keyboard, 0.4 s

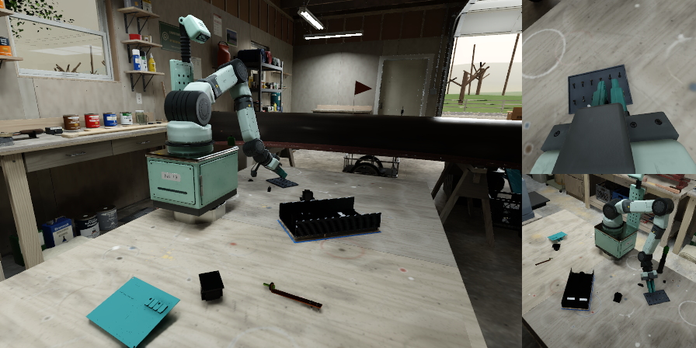R 110 363 1335, 63 65 42, 52 4 -85, 12. Camera 418, 0 26 97, 100 -1 0

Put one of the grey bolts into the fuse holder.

> a1 f10 s1 k1 l2 z3
